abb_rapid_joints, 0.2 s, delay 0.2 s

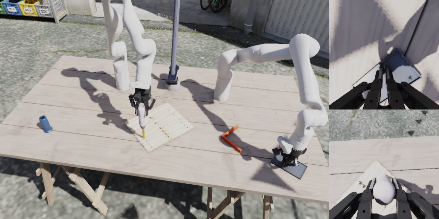R joints 26 22 -15 104 31 42 116, 493 -87 207, 37 -2 -93, -6 -100 0, 35. L joints -49 58 -33 76 34 56 83, 549 634 28, -1 0 -100, -96 -27 1, 6. Camera 1323 159 1017, -72 -12 -68, -16 99 0
T_ROB_R: MoveAbsJ [26.3,22.1,-15.4,104.2,30.8,42.3,116.0], vmax, fine, tool0;
T_ROB_R: g_MoveTo 35.0;
T_ROB_L: MoveAbsJ [-48.5,58.1,-33.2,76.0,34.2,55.9,83.1], vmax, fine, tool0;
T_ROB_L: g_MoveTo 6.0;

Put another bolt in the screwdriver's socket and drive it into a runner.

T_ROB_R: MoveAbsJ [26.6,22.4,-14.9,105.5,31.7,40.4,114.9], vmax, fine, tool0;
T_ROB_R: g_MoveTo 25.4;
T_ROB_L: MoveAbsJ [-48.7,56.6,-33.8,75.4,33.3,57.9,83.6], vmax, fine, tool0;
T_ROB_L: g_MoveTo 0.0;
